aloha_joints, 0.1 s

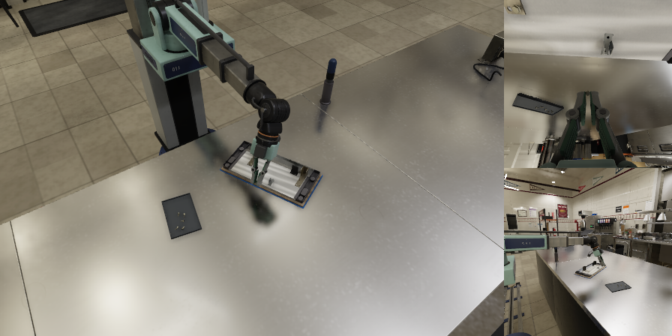R joints 0 88 119 119 -24 -75 -118, 798 -95 838, 22 -41 -89, 85 52 -3, 6. Torso joints 580. Base. Camera 1359 -471 1647, -56 36 -74, 55 84 -1
[0.005, 1.527, 0.119, 0.119, -0.426, -1.311, -2.062, 0.07, 0.580, 0.000, 0.000, 0.000]

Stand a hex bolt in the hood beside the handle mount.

[-0.014, 1.550, 0.143, 0.143, -0.199, -1.448, -2.194, 0.07, 0.580, 0.000, 0.000, 0.000]
